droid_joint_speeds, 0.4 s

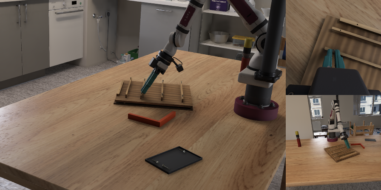R joints -16 37 120 108 14 -136, 419 171 51, 38 32 -87, 63 -77 -1, 6. Camera -309 1556 567, 44 -84 -32, -87 -49 6

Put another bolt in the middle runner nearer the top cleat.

[0.00, 0.03, 0.00, 0.09, 0.01, -0.10, 0.96]
